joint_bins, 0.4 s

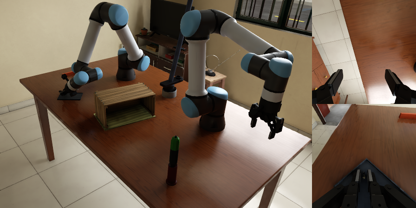R joints 7 31 120 152 140 -90, 570 -406 788, 9 -76 -64, -99 -13 1, 14. L joints -78 -10 112 102 90 -90, 275 794 1021, -1 -1 -100, -21 -98 1, 84. Camera 1223 1163 1638, -60 -63 -49, -74 67 4

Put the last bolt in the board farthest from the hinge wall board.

128 128 128 128 128 128 0 128 128 128 128 128 128 250
